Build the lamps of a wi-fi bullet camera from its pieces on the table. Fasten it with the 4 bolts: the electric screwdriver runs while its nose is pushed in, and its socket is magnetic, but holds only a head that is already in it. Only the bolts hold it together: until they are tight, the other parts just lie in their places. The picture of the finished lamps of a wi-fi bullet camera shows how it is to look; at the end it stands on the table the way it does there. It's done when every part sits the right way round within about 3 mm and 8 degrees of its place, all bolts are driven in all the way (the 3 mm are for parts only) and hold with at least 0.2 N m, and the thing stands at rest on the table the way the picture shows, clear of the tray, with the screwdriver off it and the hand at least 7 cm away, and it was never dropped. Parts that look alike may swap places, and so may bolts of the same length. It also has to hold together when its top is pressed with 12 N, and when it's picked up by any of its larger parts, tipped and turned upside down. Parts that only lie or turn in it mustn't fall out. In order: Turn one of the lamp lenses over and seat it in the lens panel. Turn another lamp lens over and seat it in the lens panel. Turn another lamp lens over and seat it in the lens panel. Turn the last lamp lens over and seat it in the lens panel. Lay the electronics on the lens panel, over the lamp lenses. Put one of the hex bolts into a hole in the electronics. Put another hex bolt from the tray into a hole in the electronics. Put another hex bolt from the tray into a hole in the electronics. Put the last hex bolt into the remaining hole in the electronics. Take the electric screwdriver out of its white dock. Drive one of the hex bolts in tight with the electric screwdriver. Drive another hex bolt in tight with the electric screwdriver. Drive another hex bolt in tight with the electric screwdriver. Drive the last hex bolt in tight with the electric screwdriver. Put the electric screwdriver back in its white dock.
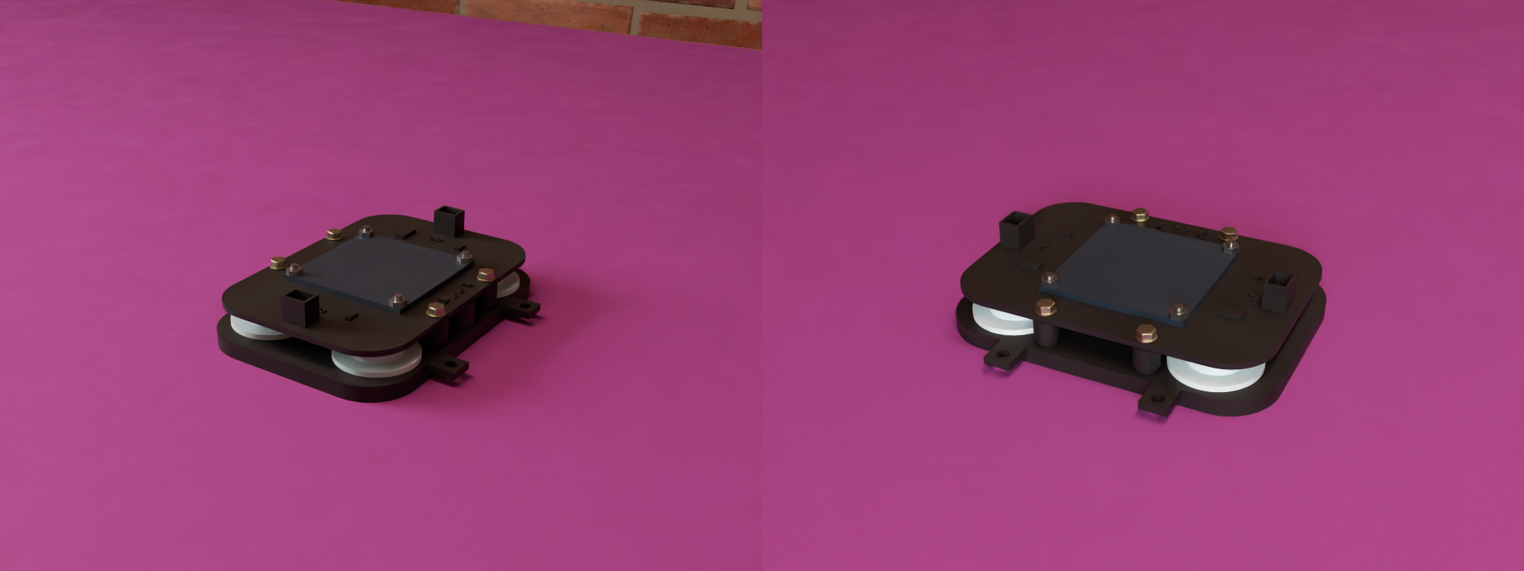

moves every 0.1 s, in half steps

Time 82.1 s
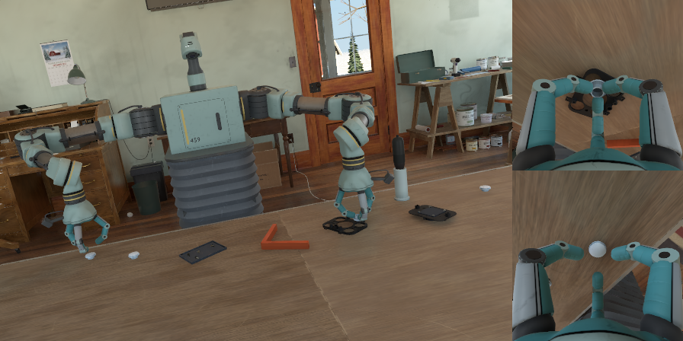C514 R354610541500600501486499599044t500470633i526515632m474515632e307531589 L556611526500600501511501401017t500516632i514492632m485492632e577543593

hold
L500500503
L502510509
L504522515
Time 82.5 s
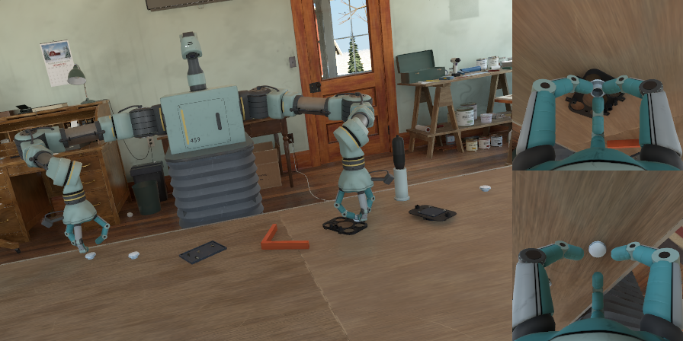C514 R354610541500600501486499599044t500470633i526515632m474515632e307531589 L556612527500600501511501401017t500516632i514492632m485492632e577543593

L504528515
L504528512
L502522506
L501518504m502501499
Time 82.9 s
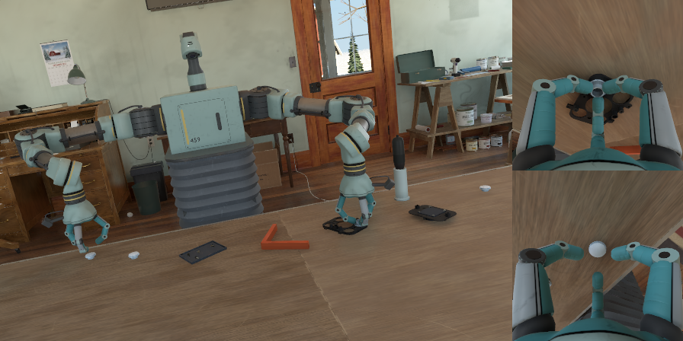C514 R354610541500600501486499599044t500470633i526515632m474515632e307531589 L557616528500600501511501401017t500516632i514492632m485492632e577546595

hold
Li499501500
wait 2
Li499500500m501500500
Lt500501500i501500500m499500500
Lt500503500i502499500m498499500
Lt500504500i503498500m497498500
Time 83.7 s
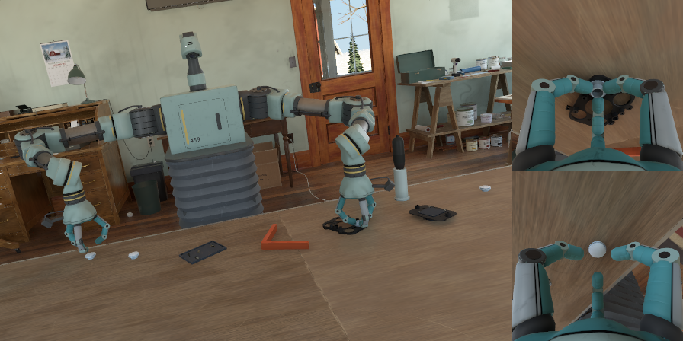C514 R354610541500600501486499599044t500470633i526515632m474515632e307531589 L557617528500600500511500401019t500517631i515492631m484492631e577546595

Li503498500
Lt500503501i503498501m497498501
Li503498501m497498501
hold
Lt500502501m497498501
Li502499502m497499502
Lt500502502i502499502
Lt500502502
Lm499500501
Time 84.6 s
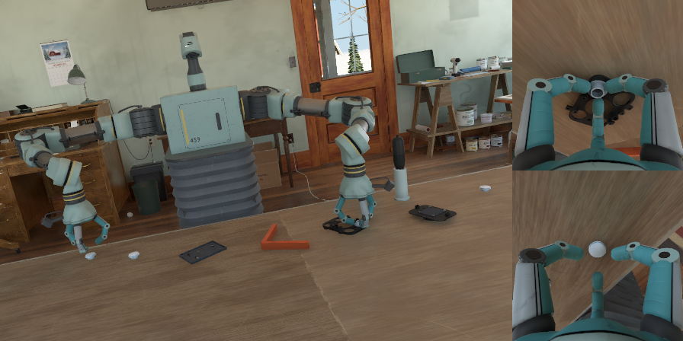C514 R354610541500600501486499599044t500470633i526515632m474515632e307531589 L557617528500600500511500401025t500520632i518490632m481490633e577546595

Lm501500500
L501502502i502499502m502501499
hold
hold
hold
Lt500502502i503499502
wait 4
Lt500503502
hold
Li502498503
hold
Lt500499500
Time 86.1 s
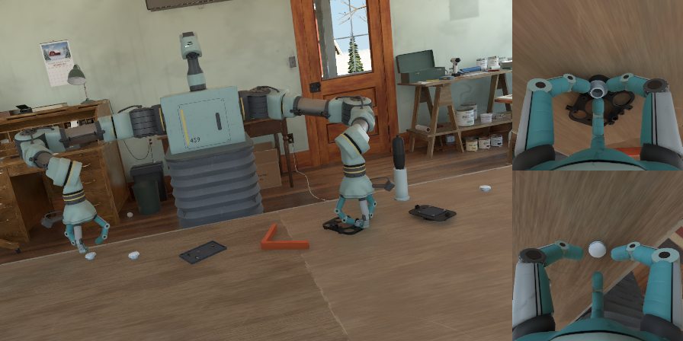C514 R354610541500600501486499599044t500470633i526515632m474515632e307531589 L557617528500600500511500401027t500522633i518490632m481490632e577546595

Lt500499499
Lt500498499
hold
hold
Li503499503
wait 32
Li503498504
hold
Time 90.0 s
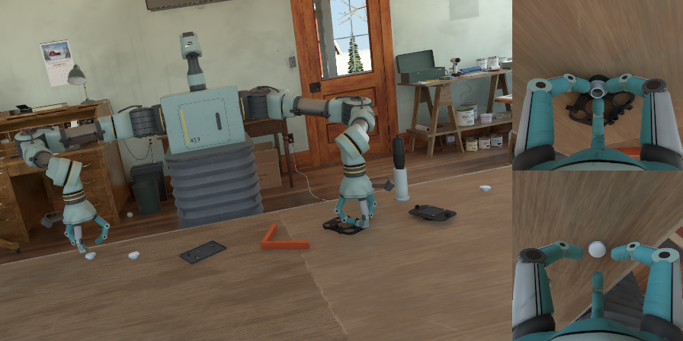C514 R354610541500600501486499599044t500470633i526515632m474515632e307531589 L557617528500600501511501401025t500521632i518490632m481490632e577546595

hold
hold
Li504498503
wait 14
Li503499502
hold
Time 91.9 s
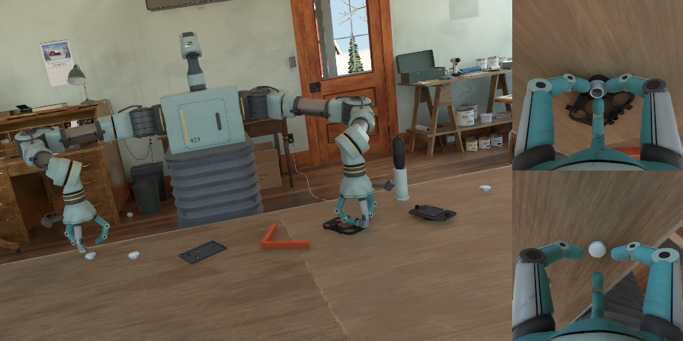C514 R354610541500600501486499599044t500470633i526515632m474515632e307531589 L557617528500600501511501401025t500521632i518490632m481490632e577546595

hold
hold
hold
hold
hold
hold
hold
hold
Li503499503
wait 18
R501498502 L500500503
R500508500 L500484503500502503500i503499504
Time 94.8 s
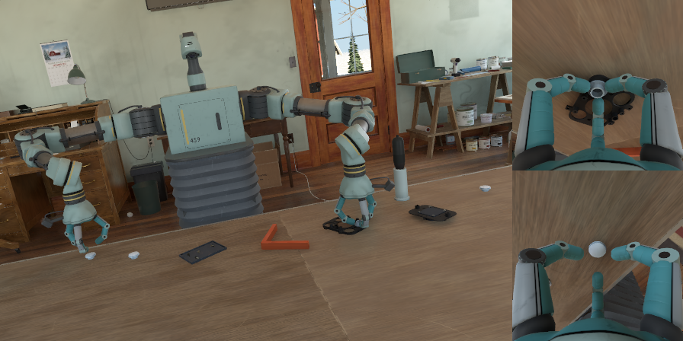C514 R354610541500600501486499599044t500470633i526515632m474515632e307531589 L557617528500600501511501401025t500521632i518490632m482490632e577546595

R502520499 L500464503498502504500i502499502m500499500
R500528500 L501434502497506510500t500498499i497501499m503501499
R498530501 L501408502494510515500t500495498i492504495m506503497
R500496503 L500500503500500500500t500496498m506503497
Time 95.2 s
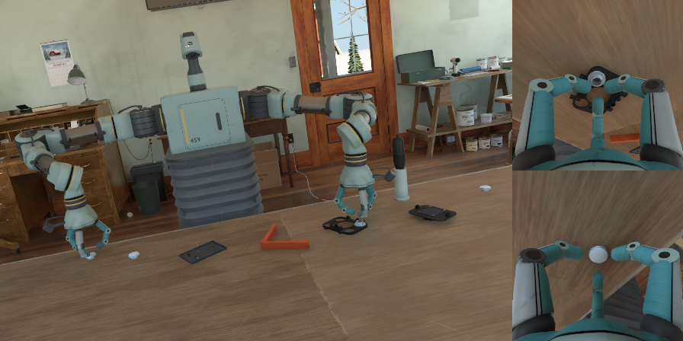C514 R354614541500600501486499599044t500470633i526515632m474515632e308532588 L557608528495600499508499400019t500518631i515491631m485492631e578543596

Lt500497499
Li497501499m503501500
Lt500499500
hold
